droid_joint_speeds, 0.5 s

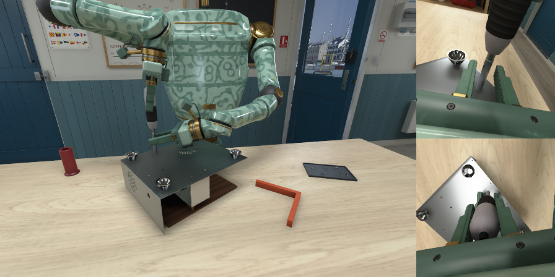R joints 109 45 -108 125 -126 106 -50, 392 -212 255, 5 -19 -98, -100 -9 -3, 31. L joints 45 1 -66 68 123 -52 114, 395 -207 151, -19 -95 -25, -98 20 0, 28. Torso joints 358. Base. Camera 980 -120 364, -93 13 -35, 14 99 -1

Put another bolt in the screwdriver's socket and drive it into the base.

[0.00, 0.00, 0.00, 0.00, 0.00, 0.00, 0.00, 0.81, 0.00, 0.00, 0.00, 0.00, 0.00, 0.00, 0.00, 0.75, 0.000, 0.000, 0.000, 0.000]
